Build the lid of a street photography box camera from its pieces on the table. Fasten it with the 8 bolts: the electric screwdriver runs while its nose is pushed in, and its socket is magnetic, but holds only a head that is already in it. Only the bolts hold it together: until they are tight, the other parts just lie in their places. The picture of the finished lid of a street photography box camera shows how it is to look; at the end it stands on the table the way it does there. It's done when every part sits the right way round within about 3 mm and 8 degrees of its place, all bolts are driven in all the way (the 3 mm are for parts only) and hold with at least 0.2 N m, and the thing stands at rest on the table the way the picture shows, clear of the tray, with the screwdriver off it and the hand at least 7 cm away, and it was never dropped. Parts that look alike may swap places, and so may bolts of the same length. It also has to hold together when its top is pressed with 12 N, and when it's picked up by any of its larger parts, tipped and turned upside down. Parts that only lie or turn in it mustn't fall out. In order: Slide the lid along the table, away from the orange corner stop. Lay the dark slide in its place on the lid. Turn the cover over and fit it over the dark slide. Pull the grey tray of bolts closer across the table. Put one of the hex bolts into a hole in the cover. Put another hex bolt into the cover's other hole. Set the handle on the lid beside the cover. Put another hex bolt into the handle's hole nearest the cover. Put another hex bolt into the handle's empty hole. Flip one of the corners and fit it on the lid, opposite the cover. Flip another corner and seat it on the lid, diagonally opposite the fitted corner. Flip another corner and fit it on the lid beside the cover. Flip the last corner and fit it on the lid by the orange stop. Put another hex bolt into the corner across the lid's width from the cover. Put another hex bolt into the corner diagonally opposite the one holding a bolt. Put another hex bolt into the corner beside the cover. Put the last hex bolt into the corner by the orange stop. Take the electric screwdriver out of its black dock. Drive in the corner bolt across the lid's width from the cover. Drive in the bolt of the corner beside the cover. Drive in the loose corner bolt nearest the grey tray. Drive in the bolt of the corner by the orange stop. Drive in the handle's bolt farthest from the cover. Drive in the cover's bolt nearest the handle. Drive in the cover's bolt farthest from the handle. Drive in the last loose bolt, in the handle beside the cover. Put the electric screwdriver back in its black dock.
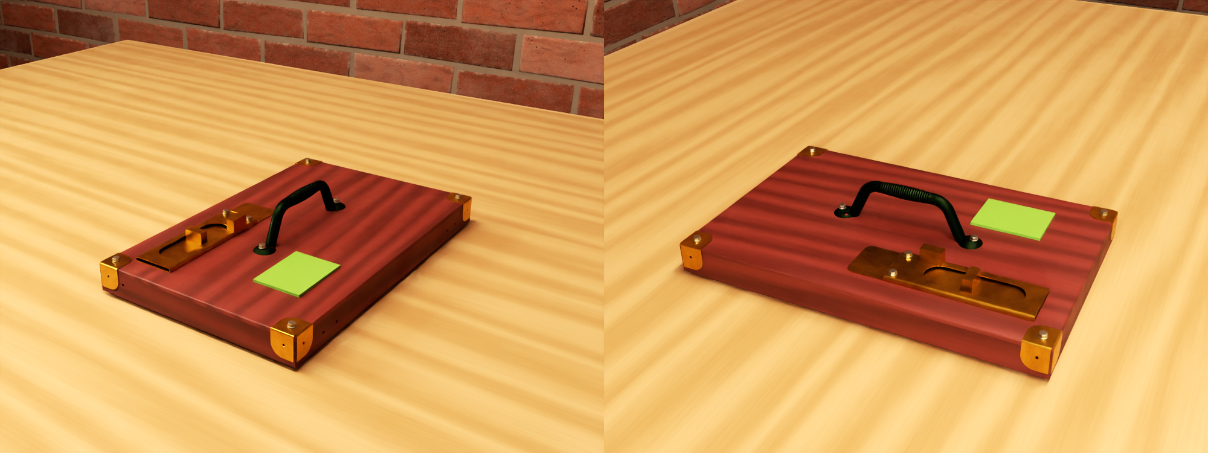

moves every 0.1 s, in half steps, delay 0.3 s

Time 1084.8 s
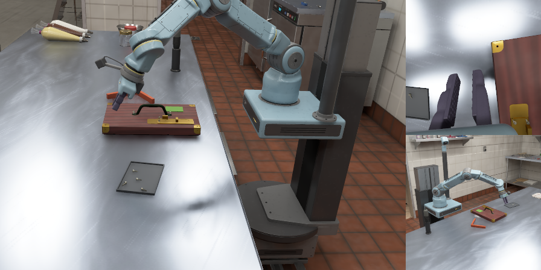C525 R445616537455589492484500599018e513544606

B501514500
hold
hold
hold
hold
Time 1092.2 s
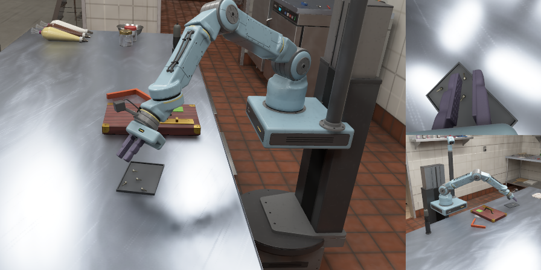C525 R459628482450564441424500565016e518553573

R498530496496494502500
R498518499
hold
hold
hold
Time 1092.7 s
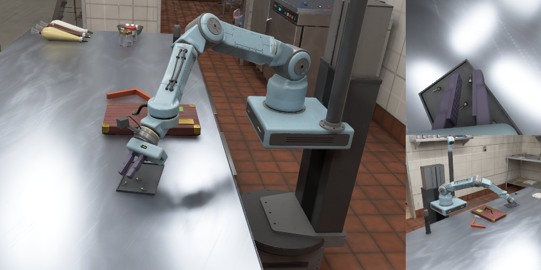C525 R460637478456557431416500554016e508566579

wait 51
R500500500500500500497
R503502500500502500500
R504504498500504500495
R507506498500504500500
R506508499500504500500
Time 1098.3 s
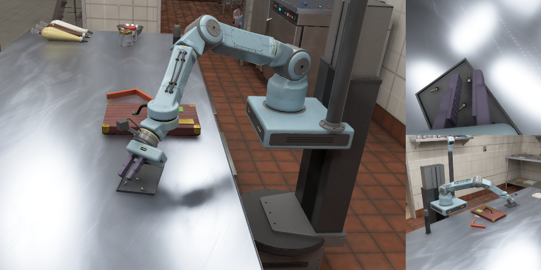C525 R460638478456557431416500554013e507567579

R503510500500504500500
R501512498
R501508498
hold
hold
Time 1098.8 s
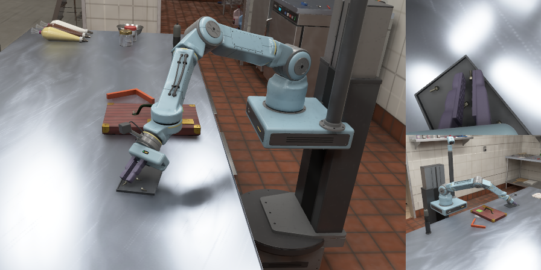C525 R461640478454557433418500557011e507568578

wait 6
R500502500
hold
R499504502
R499504502
R500500500
hold
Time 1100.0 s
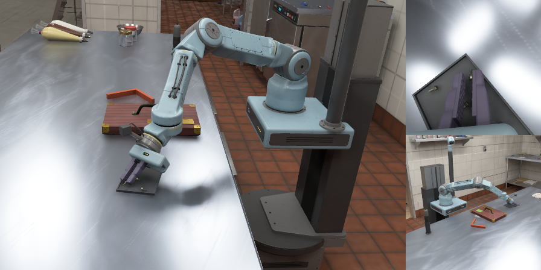C525 R461641477454557432418500557011e507569578

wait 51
R499500502
hold
hold
R498500499500500500489
hold
hold
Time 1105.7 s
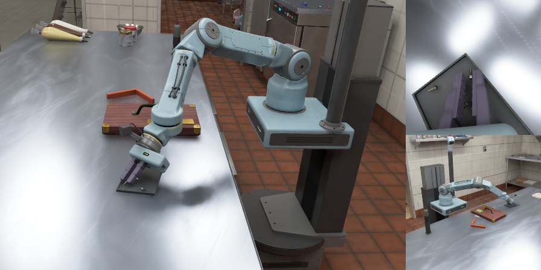C525 R461641478454557432418500557011e507569578

hold
hold
hold
hold
hold
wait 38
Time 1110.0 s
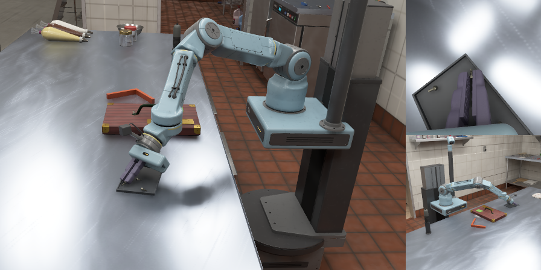C525 R461641477454557432418500557005e507569578

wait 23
R500488500
R502474501
R505468504503508500500
R508470509505516497500
R518476520509526492500
R526484531510532490500
R537488540510534490500
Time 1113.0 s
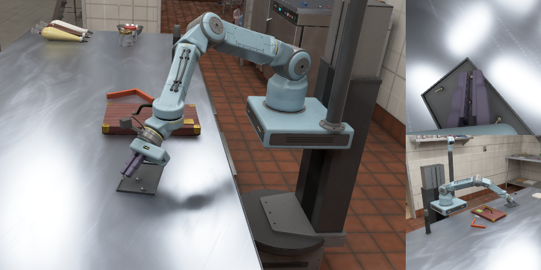C525 R462636478451558435420500560005e509565578

R539492547512536489500
R544492551512536489500
R546492551510536488500
R544492554507536488500
R544494554507536488500e521468506
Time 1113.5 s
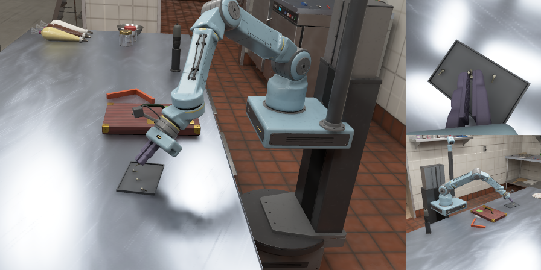C525 R470632488441568457441500581005e519551574

R544494557506536487500
R545494559507536485500
R543494561507536485500
R542494560504536485500
R540496561501536486500
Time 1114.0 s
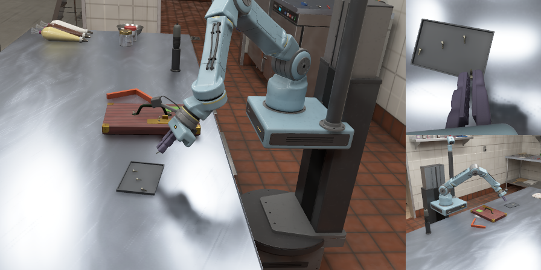C525 R482629503439577482471500596005e526540575

R539496563501536486500
R536496560501534486500
R536496560500534484500
R533496561500536484500
R532496559500536484500e493484533
